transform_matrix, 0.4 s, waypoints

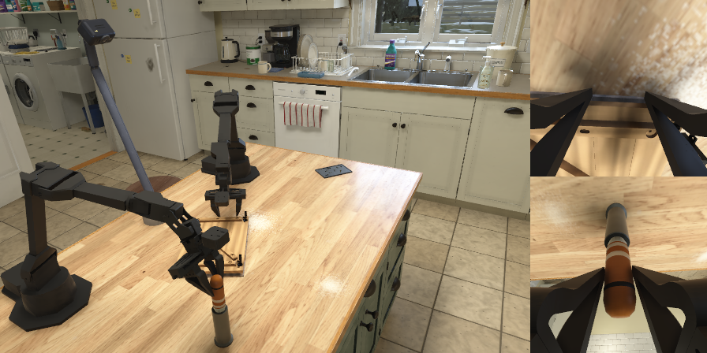R 576 -338 168, 48 -1 -88, 2 100 0, 31. L 265 117 25, 1 -1 -100, 87 50 0, 60. Camera 1051 -849 784, -48 76 -44, 86 51 -5
right matrix: -0.876 0.017 0.483 0.576 0.015 1.000 -0.008 -0.338 -0.483 0.000 -0.876 0.168; gripper: 0.031
left matrix: -0.498 0.867 0.011 0.265 0.867 0.498 -0.009 0.117 -0.013 0.005 -1.000 0.025; gripper: 0.060

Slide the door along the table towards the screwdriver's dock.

right matrix: -0.875 0.017 0.484 0.576 0.014 1.000 -0.008 -0.338 -0.484 0.000 -0.875 0.168; gripper: 0.027
left matrix: -0.500 0.866 0.011 0.272 0.866 0.500 -0.009 0.093 -0.013 0.005 -1.000 0.024
